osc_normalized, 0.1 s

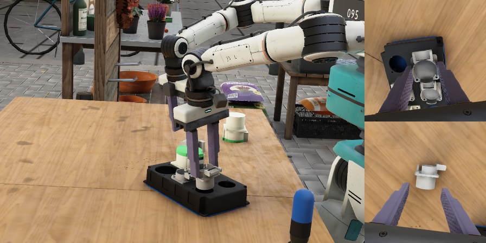R 437 -376 840, -19 -8 -98, -40 92 0, 61. L 495 5 863, -14 -7 -99, 92 37 -15, 46. Base. Camera 943 1292 1363, -28 -92 -27, -96 27 6

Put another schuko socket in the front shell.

[0.000, 0.000, 0.000, 0.000, 0.000, 0.000, 0.05, -0.005, 0.004, -0.007, 0.010, -0.009, -0.014, 0.44, 0.000, 0.000, 0.000]
